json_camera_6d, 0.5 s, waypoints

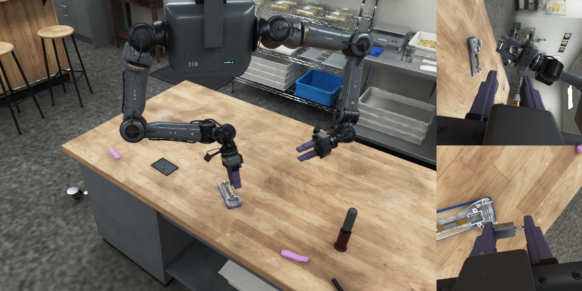R 69 153 1402, 20 95 24, 29 17 -94, 41. L 336 34 1415, -91 38 -16, -26 -82 -51, 35. Base. Camera 1077, 2 -81 -59
{"right": {"position": [0.069, 0.153, 1.402], "rotation": [0.936, -0.259, 0.240, 0.289, 0.172, -0.942], "gripper": 0.041}, "left": {"position": [0.336, 0.034, 1.415], "rotation": [0.322, 0.422, -0.847, -0.257, -0.823, -0.507], "gripper": 0.035}, "base": [0.000, 0.000, 0.000]}

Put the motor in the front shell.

{"right": {"position": [0.061, 0.184, 1.453], "rotation": [0.949, -0.171, 0.265, 0.312, 0.383, -0.869], "gripper": 0.038}, "left": {"position": [0.361, 0.017, 1.419], "rotation": [0.310, 0.427, -0.850, -0.256, -0.823, -0.507], "gripper": 0.035}, "base": [0.000, 0.000, 0.000]}
